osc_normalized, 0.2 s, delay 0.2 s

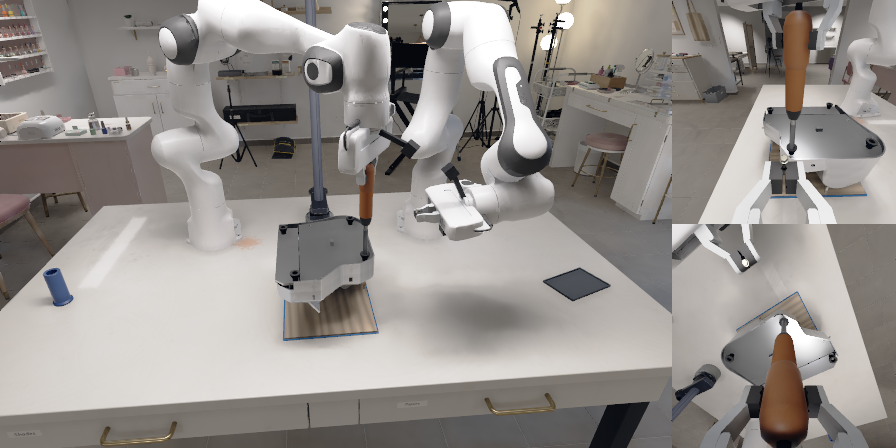R 482 91 379, 0 1 -100, 86 -50 0, 35. L 499 211 286, 0 -99 -11, -100 0 0, 2. Camera 1289 -27 695, -88 6 -47, 7 100 -2

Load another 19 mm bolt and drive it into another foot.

[0.000, 0.000, 0.000, 0.000, 0.000, 0.000, 0.38, 0.000, 0.000, 0.000, 0.000, 0.000, 0.000, 0.88]
